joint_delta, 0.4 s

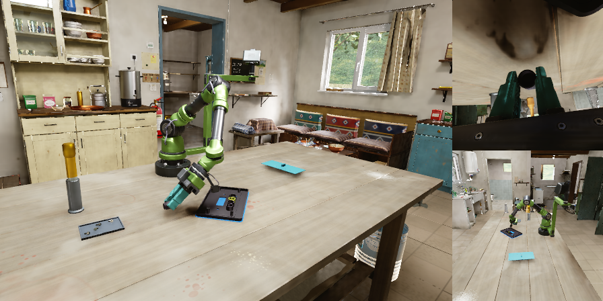R joints -26 48 -41 109 -39 44 105, 375 -200 38, -12 -71 -70, 99 -16 0, 24. Camera 1120 -569 438, -76 60 -25, 61 79 3

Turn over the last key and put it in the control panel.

R556353566532543502355476
